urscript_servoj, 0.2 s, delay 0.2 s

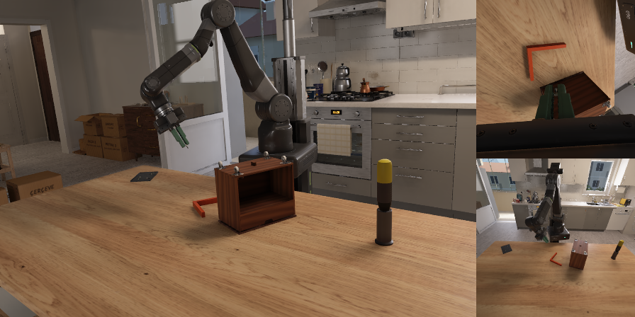R joints 33 38 84 22 80 -94, 423 -208 236, -7 49 -87, -78 52 36, 6. Torso joints 495. Base. Camera 1608 633 503, -86 -45 -23, -45 89 -7
servoj([0.5725, 0.6640, 1.4652, 0.3878, 1.3960, -1.6326])
rq_move(241)
set_torso([0.495])
set_base([0.000, 0.000, 0.0000])

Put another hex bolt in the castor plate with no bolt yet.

servoj([0.4554, 0.6431, 1.4654, 0.3541, 1.3825, -1.8051])
rq_move(255)
